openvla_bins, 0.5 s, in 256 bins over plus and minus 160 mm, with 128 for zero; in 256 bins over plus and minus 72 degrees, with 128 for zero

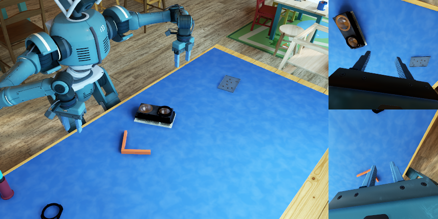R -343 69 1158, -2 76 65, -97 -17 18, 39. L 89 -238 1520, -1 76 65, 68 -46 56, 70. Base. Camera 1056, 2 -76 -65

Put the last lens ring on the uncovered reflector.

101 205 104 128 126 127 207 128 128 128 128 128 128 161 128 128 128
